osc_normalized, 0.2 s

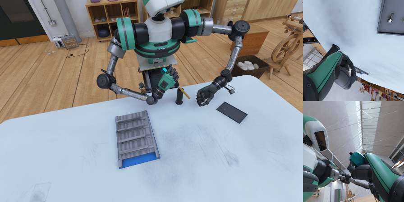R 304 21 251, -66 73 19, 47 21 86, 0, tips 36 64 102, 20 36 71, 5 35 71, -9 29 68, -21 28 67. L 476 141 78, 71 -69 -16, 57 43 70, 0, tips 17 -40 106, 19 -53 108, 6 -43 69, -10 -41 62, -22 -40 56. Base. Camera 958 -240 694, -69 13 -71, 23 97 -5

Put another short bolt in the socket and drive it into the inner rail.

[0.029, 0.037, -0.043, 0.000, 0.000, 0.000, 1.00, 0.000, 0.000, 0.000, 0.000, 0.000, 0.000, 0.000, 0.000, 0.000, 0.000, 0.000, 0.000, 0.000, 0.000, 0.000, 0.013, -0.115, 0.018, -0.111, -0.176, -0.032, 1.00, 0.000, 0.000, 0.000, 0.000, 0.000, 0.000, 0.000, 0.000, 0.000, 0.000, 0.000, 0.000, 0.000, 0.000, 0.000, 0.000, 0.000, 0.000]
